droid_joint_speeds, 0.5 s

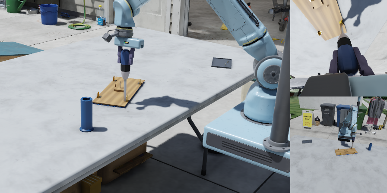R joints -28 35 -20 94 8 66 56, 571 170 171, -4 17 -98, -98 -21 1, 33. Torso joints 460. Base. Camera -459 1441 680, 54 -75 -37, -80 -60 4

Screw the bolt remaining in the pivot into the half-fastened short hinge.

[0.09, -0.08, -0.01, -0.27, -0.26, 0.42, -0.15, 0.68, 0.000, 0.000, 0.000, 0.000]
